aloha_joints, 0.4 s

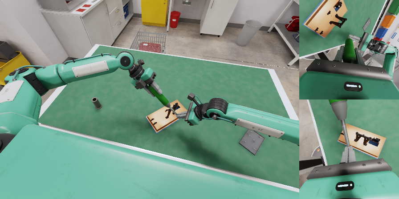R joints 62 48 -93 119 -115 42 -6, 467 -68 168, 12 59 -80, 98 -20 0, 2. L joints 62 48 -72 113 102 -60 51, 495 71 295, -12 -70 -71, 0 -71 70, 33. Torso joints 750. Base. Camera 126 17 770, 56 13 -82, 23 -97 0
[1.089, 0.832, -1.257, 1.973, 1.784, -1.043, 0.898, 0.30, 1.083, 0.833, -1.618, 2.069, -2.001, 0.740, -0.106, 0.02, 0.750, 0.000, 0.000, 0.000]

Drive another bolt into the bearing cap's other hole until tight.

[1.105, 0.833, -1.279, 1.974, 1.797, -1.028, 0.895, 0.21, 1.094, 0.841, -1.637, 2.068, -1.996, 0.716, -0.111, 0.00, 0.749, 0.000, 0.000, 0.000]
